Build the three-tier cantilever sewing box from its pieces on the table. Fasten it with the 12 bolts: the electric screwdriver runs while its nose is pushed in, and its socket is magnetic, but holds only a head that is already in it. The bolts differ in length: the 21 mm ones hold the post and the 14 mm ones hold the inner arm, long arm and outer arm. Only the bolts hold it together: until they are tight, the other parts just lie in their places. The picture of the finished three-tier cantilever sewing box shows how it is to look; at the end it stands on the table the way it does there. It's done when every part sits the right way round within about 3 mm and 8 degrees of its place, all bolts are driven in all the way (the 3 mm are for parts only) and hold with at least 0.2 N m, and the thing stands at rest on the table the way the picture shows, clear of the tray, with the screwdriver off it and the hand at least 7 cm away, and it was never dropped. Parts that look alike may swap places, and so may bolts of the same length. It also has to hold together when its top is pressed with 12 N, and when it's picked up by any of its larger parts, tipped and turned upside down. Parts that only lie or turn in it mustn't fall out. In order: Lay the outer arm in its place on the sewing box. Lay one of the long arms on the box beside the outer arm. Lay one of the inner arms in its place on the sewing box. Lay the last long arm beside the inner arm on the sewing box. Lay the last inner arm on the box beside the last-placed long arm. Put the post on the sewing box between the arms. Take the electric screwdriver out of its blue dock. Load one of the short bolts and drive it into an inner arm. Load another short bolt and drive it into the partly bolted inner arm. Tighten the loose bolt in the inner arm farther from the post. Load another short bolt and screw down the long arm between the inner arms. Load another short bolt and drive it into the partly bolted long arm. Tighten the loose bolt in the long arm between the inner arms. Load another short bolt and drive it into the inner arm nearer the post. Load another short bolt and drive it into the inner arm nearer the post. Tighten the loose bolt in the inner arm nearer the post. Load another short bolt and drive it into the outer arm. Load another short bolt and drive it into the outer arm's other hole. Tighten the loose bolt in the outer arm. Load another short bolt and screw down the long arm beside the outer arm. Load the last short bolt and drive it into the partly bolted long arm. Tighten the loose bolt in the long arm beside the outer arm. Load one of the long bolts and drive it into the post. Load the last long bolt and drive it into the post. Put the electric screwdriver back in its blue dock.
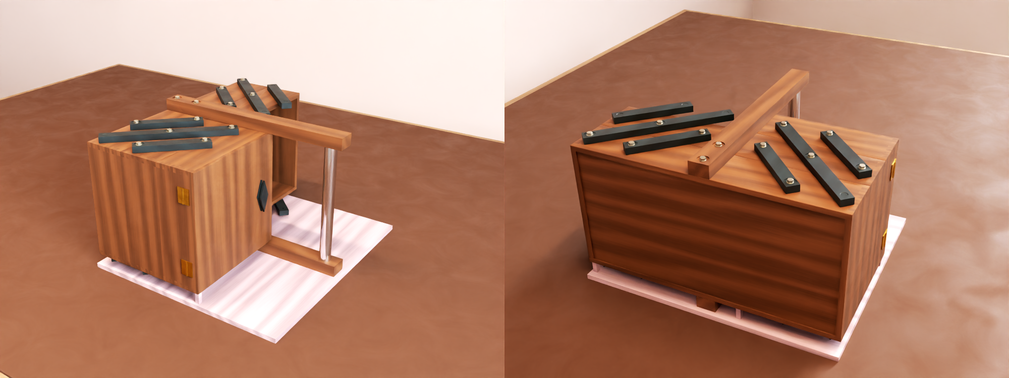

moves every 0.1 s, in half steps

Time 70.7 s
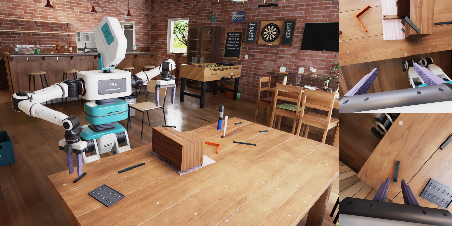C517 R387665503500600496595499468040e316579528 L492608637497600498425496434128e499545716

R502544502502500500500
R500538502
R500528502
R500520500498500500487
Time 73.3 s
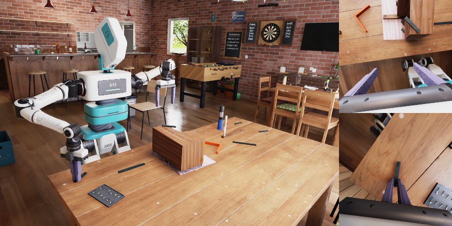C517 R388674504500600496595499468013e317588529 L492608637497600498425496434128e499546716

hold
hold
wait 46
L502500500498498502500
L502498498496496504500
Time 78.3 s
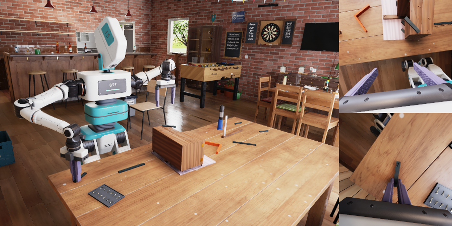C517 R388674504500600496595499468013e317588529 L492608637496600498426496433128e499546716

L502498498494494506500e494508512
L502498498492492506500
L504496496490490508500e493512520
L506496494488490510500
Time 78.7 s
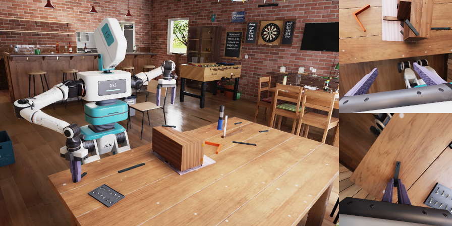C517 R388674504500600496595499468013e317588529 L493607636492599491430488430128e498549720

L504496492486490512500e493520522
R500500500 L504496490486488514500e491522524
L504494486484488514500e493526522
L504492482480488515500e495534522
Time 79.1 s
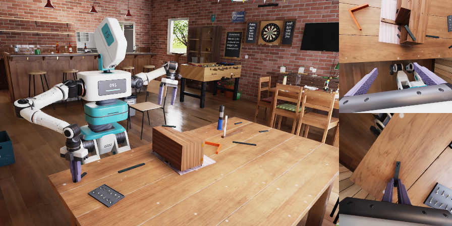C517 R388674504500600496595499468013e317588529 L494606634483596479438473426128e496554725

L503492478478488517500e497538520
L501492474477490519500e500542516
L501488468475492521500e502546510
L499486464473492523500e504550506
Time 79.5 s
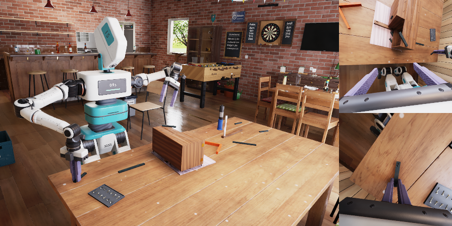C517 R388674504500600496595499468013e317588529 L495603628472587460450451429128e496564728

L497484460473494523500
L493480452473496521500e510550492
L491480448475498523500e514552484
L487474444475500523500e517548478
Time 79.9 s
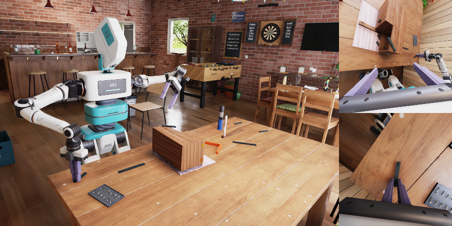C517 R388673504500600496595499468013e317588529 L494598619459572444462430439128e498575727

Re498502500 L486470440475502521500e519540470
L482470437475506521500e523538465
L476460429475508521500e527532455
L472460429479508519500e527520451
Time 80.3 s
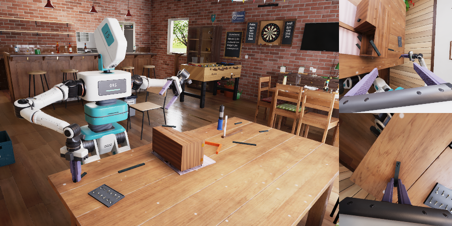C517 R388674504500600496595499468013e317588529 L491590605446553434473415454128e503583719

L470462435484510516500e525512449
L468462435486510514500e523504445
L464464435488510512500e523494445
L460468439490510508500e521488445
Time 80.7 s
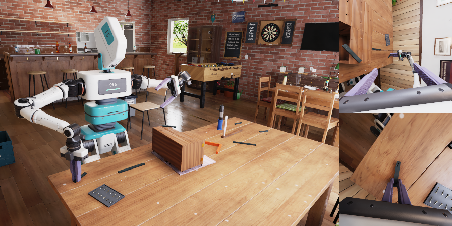C517 R388674503500600496595499468013e317588529 L483582591436539434479408465128e509584706

L460466441492510506500e519480444
L462468443494510504500e517470444
L461474449496510502500e513466446
Re498500500 L463476453498508498500e509462450
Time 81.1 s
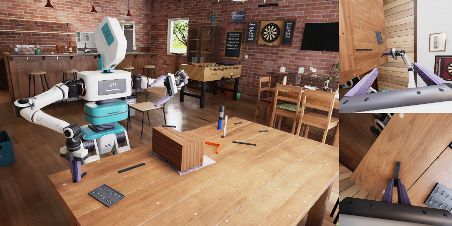C517 R388674504499600496595499468013e317587529 L474575579429535438479407471128e513579693

L465480455500506496500e507458456
Re498506500 L469484459500504496500e503458458
L473486461500502494500e501452464
Re498506502 L477492467502502492500e497458468
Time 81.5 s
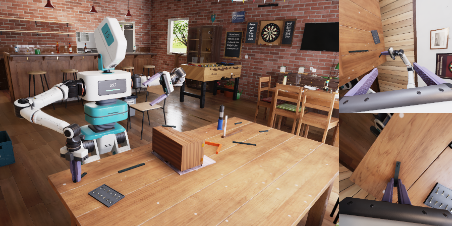C517 R388674504499600496595499468013e317587529 L467572569428538441475408471128e514569684

L481490469502502492500e495454472
L485494474502500492500e495460478
L489492476500498492500e494462482
L492496482500498492500
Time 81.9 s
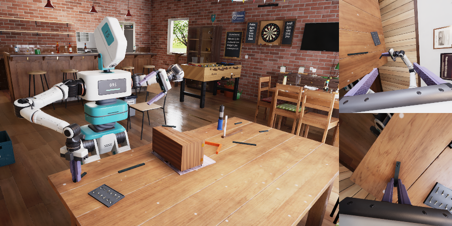C517 R388673503500600496595499468013e317587529 L463570563430543442469410470128e513560678

L494498484502498494500e492474488
L498498486502498494500
L498496490e494480494
L498498494500500496500
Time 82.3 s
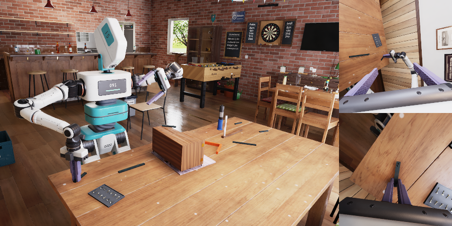C517 R388673504500600496595499468013e317588529 L462569560433546442466411469128e512555676

hold
hold
hold
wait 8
R500494500
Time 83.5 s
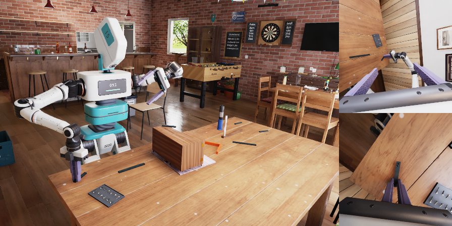C517 R388674504500600496595499468013e317588529 L462569560433547442464412469128e511554675

R500484500
R502470502502502498500
R506458504504506496500
R514448512510514490500
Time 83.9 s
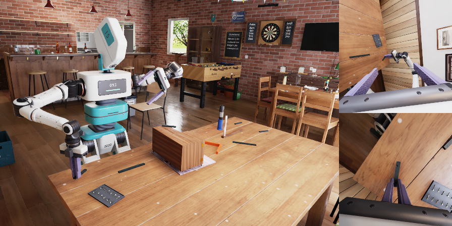C517 R388667504501600497594498466013e316586529 L462569560433547442465412469128e511554675

R521444523518522484500
R531446531525530481500
R543446535531538477500
R549446539537542477500
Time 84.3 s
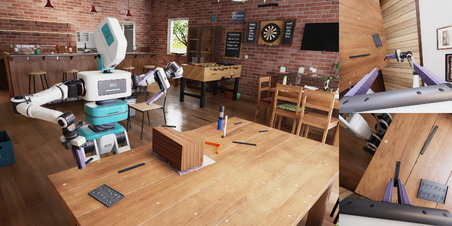C517 R395655510516598513584493446013e313584530 L462569560433547442465412469128e511554675

R549446541541540477500
R547446543543538479500
R545446545545538481500
R545448545546536483500
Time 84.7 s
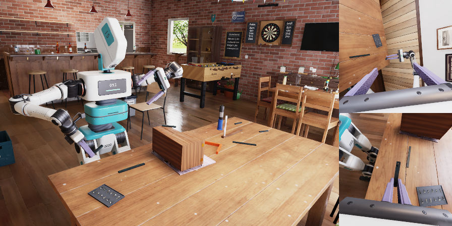C517 R405643519537586534563503422013e310584531 L462569560433547442465412469128e511554675

R545446541548534483500
R543446539550532485500
R541444537552530489500
R543442537554526491500
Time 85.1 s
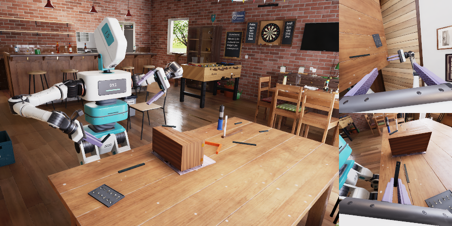C517 R414632527556565551544530415013e309585532 L462569560433547442464412469128e511554675

R545440537554522491500
R543440537556520491500e504506498
R543440537558518492500
R541440537558514494500
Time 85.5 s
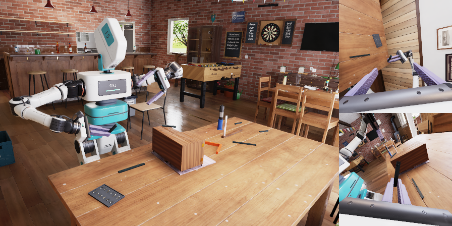C517 R423619536568537564534562429013e310587532 L462569560433547442465412469128e511554675

R539440539560510496500
R539440535560508496500
R537440533560504496500
R537440533560500496500
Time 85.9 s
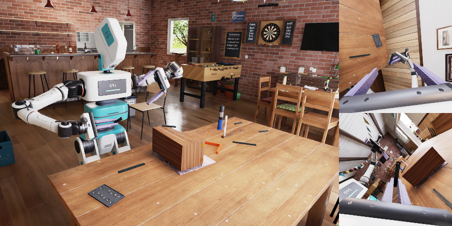C517 R432607544572504569532586461013e313591531 L462569560433547442464412469128e511554675

R537440533560498496500
R535440531560494496500 L500502500
R535440531560490496500 L498502498500498500460
R531444527554490495500 L490508492500498500460
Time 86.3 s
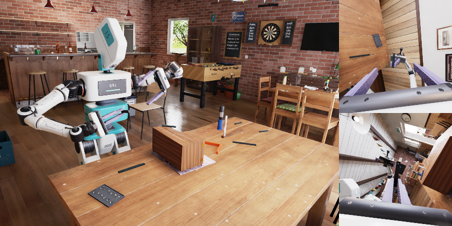C517 R440594552569471567535594505013e320599530 L462570560434547442465412469128e511554675

R525452525546490495500 L482512484500500502460
R518466518534490497500e526520501 L475518479500500502460
R512480510520494497500 L473522475500500500460
R506492506510498498500 L477520479500500500460
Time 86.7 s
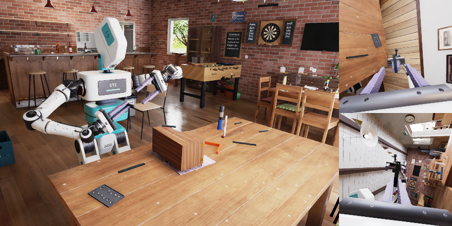C517 R444586557563452561536588532013e326604530 L457573555433547442465412469065e511555671

R502498502 L484512484500500500471
L492504492
hold
hold
hold
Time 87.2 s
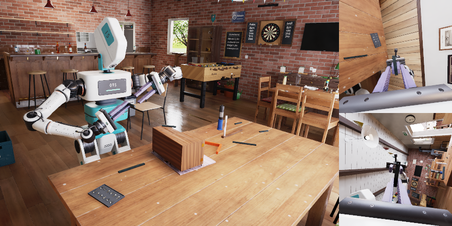C517 R444585557563451560536587533013e326605531 L455575553433547442465412469036e511555669

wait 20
L498502498
L496506496
L490510492
L482516484500502500500
